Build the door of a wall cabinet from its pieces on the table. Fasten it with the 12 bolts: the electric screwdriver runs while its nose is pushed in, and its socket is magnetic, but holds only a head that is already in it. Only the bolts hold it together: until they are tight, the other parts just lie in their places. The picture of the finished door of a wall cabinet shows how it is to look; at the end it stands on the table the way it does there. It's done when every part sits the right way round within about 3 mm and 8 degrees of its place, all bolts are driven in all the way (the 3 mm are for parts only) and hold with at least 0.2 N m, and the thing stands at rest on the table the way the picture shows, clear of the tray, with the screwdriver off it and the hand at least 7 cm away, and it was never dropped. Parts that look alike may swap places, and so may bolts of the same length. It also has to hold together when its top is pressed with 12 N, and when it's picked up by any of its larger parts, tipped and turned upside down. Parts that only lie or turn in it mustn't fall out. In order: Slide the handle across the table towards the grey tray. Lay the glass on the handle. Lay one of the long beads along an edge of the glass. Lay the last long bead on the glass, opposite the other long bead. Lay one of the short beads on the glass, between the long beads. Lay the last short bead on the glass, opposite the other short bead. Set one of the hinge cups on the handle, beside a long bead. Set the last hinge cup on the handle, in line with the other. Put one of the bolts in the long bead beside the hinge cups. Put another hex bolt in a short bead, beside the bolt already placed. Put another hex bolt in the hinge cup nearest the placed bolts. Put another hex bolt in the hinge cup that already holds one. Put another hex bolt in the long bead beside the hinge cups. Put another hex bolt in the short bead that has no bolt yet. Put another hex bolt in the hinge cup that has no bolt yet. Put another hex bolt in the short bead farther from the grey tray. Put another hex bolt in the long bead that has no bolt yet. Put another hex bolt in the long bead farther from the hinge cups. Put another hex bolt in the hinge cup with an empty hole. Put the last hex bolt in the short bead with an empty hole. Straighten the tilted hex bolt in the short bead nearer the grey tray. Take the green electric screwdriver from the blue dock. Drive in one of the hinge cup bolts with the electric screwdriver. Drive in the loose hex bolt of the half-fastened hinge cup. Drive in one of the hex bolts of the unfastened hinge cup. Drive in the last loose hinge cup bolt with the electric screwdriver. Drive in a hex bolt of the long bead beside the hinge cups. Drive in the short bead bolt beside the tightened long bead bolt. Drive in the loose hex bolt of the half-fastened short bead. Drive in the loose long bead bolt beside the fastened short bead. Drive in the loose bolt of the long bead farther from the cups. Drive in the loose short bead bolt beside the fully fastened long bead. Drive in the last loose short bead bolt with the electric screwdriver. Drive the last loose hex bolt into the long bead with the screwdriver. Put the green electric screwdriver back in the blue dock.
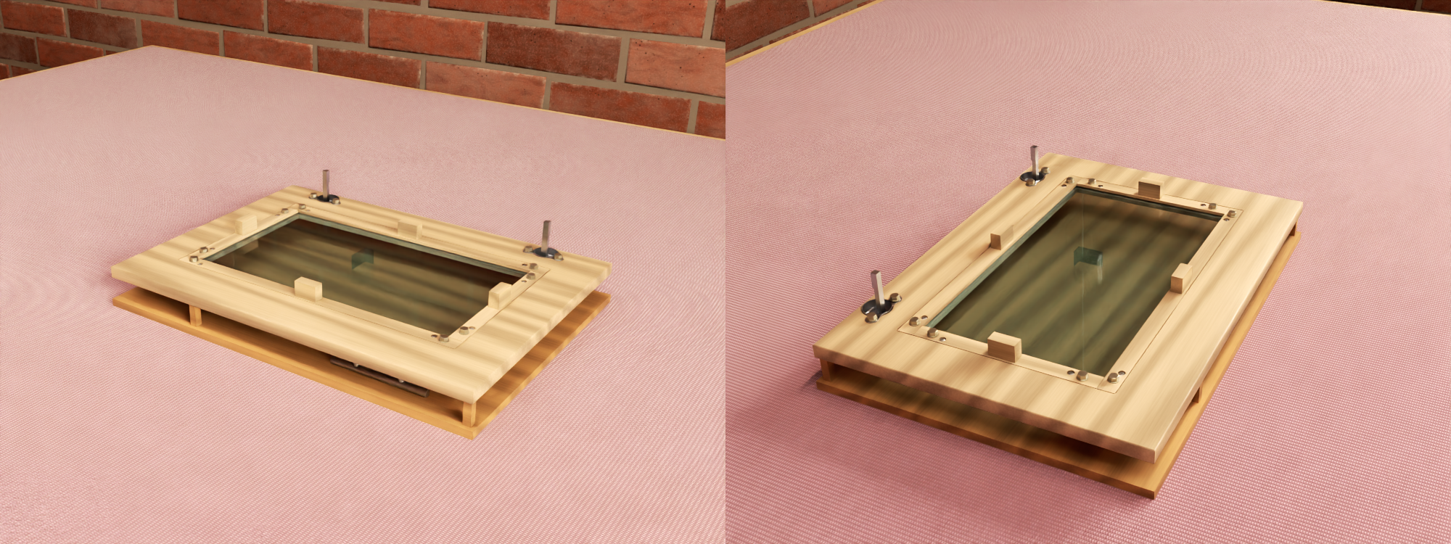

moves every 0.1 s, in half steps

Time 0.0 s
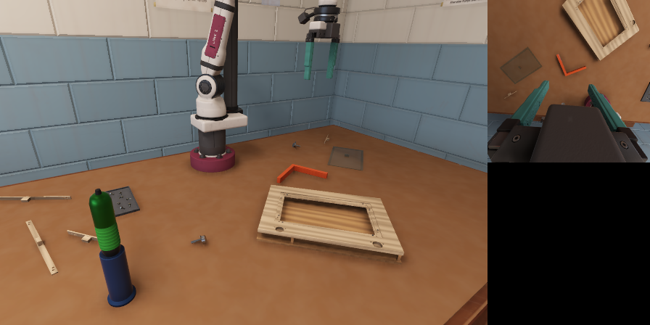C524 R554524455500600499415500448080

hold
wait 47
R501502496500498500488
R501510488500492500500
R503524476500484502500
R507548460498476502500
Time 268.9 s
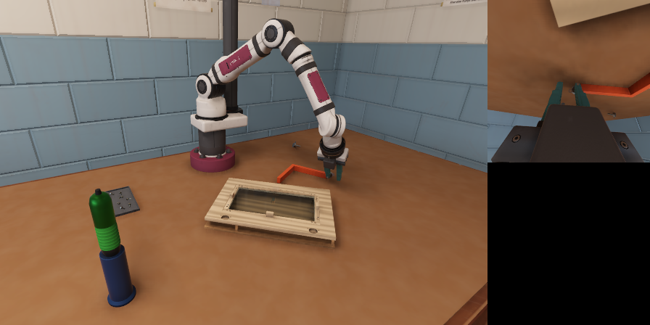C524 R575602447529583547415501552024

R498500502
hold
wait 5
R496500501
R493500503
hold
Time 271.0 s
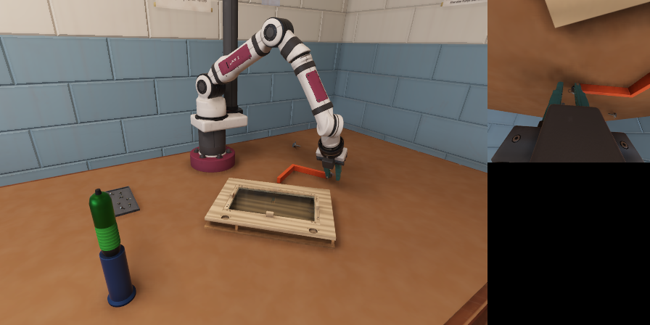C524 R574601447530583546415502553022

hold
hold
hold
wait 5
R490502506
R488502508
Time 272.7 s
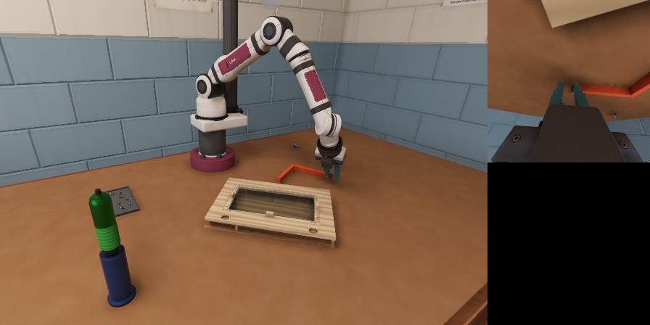C524 R574601447531583545416502554021

hold
hold
R488502510
R485502511
hold
R488502510
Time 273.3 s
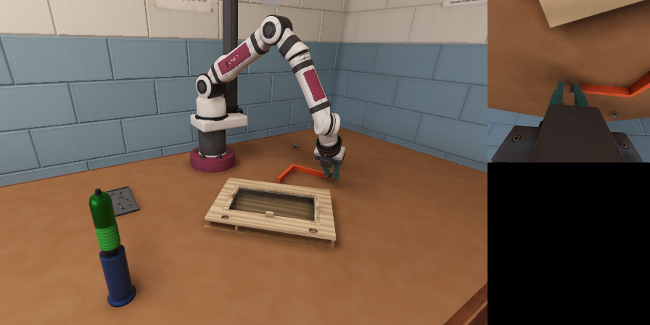C524 R573601447532583545416503554020

hold
hold
hold
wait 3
R487504512
R485504513
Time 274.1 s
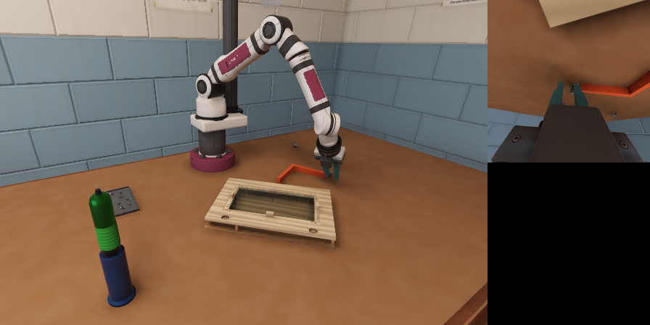C524 R573601447532583545416503554020

hold
hold
hold
hold
hold
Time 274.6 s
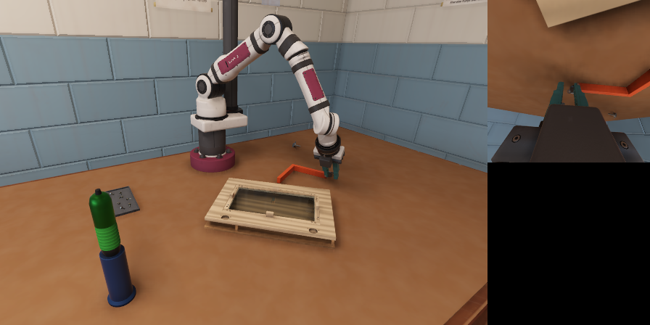C524 R573601448532583545416503554020

hold
hold
hold
R487506512
R485506513
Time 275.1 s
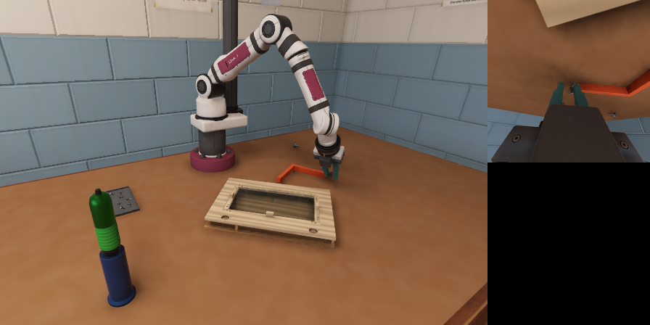C524 R573601448532583545416503554020

hold
hold
hold
hold
hold
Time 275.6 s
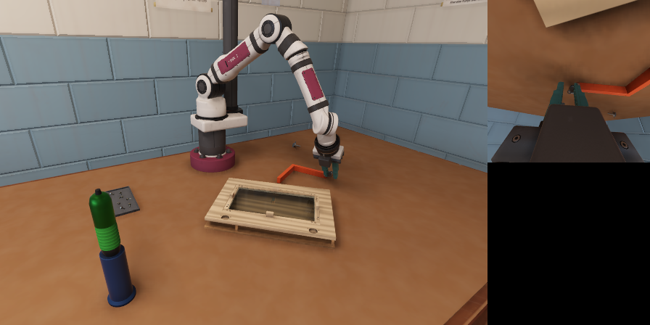C524 R572600448532583545416503554020

hold
hold
hold
hold
hold
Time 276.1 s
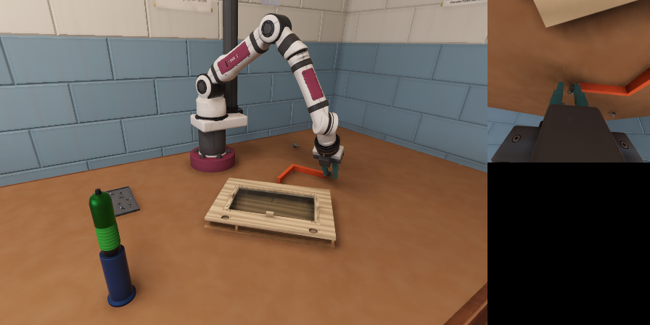C524 R572600448532583546416503554020

hold
hold
hold
R489510512
hold
hold
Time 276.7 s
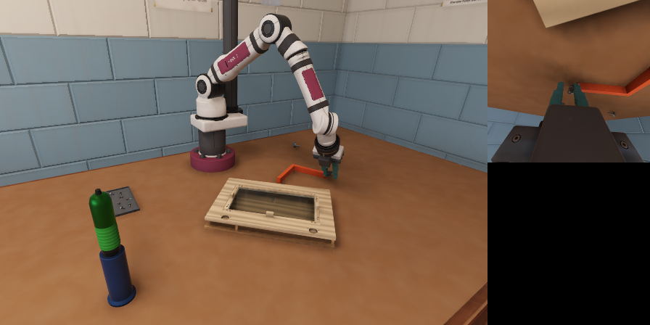C524 R572600448532583546416503554020

hold
hold
hold
hold
hold
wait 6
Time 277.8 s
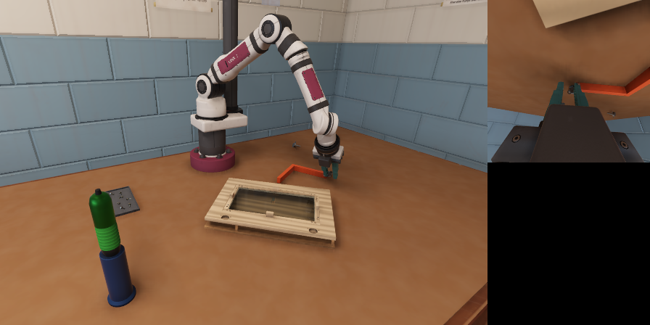C524 R572600448532583546416503554020

hold
hold
hold
hold
hold
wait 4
